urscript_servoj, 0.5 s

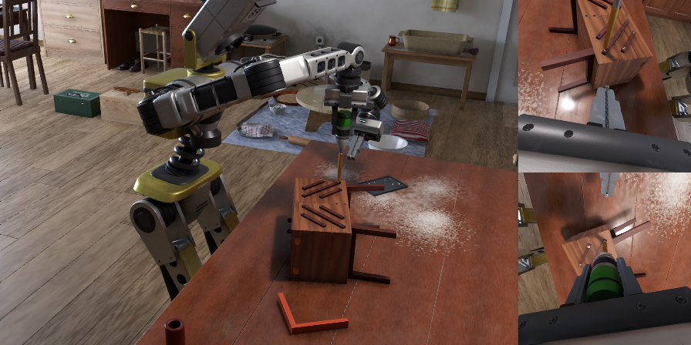R joints 114 -9 -95 67 -64 92 -37, 412 114 310, 0 0 -100, 93 36 0, 37. L joints 75 76 -83 104 -48 65 -75, 401 232 193, 0 -75 -66, -100 0 1, 2. Torso joints 391. Base. Camera 987 -1352 885, -45 79 -41, 86 50 2
servoj([1.9939, -0.1497, -1.6656, 1.1625, -1.1213, 1.6003, -0.6441]) # right
rq_move(170) # right
servoj([1.3160, 1.3224, -1.4516, 1.8112, -0.8386, 1.1342, -1.3164]) # left
rq_move(251) # left
set_torso([0.391])
set_base([0.000, 0.000, 0.0000])

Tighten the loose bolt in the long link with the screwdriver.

servoj([1.9899, -0.1497, -1.6728, 1.1793, -1.1220, 1.5861, -0.6605]) # right
rq_move(255) # right
servoj([1.3142, 1.3219, -1.4527, 1.8104, -0.8387, 1.1329, -1.3182]) # left
rq_move(254) # left
